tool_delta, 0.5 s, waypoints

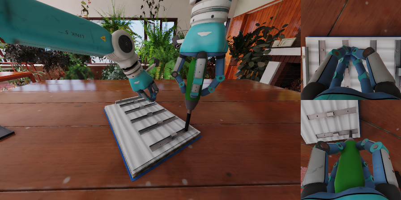R 104 80 227, 0 100 1, 93 0 -36, 26, tips 0 -20 122, 20 0 122, 0 19 122, -21 0 122. L 8 167 373, 45 85 28, 88 -37 -29, 0, tips 0 5 122, 4 0 123, 0 -5 124, -4 0 124. Base. Head -24 25. Camera 221, 0 42 91, 100 0 0

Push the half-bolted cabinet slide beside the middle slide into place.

R500500501500500500485t501531479i460495466m503462470r539495468 L516470513499502500500t500470473i459500453m500542452r541500453 B500500500 E499500
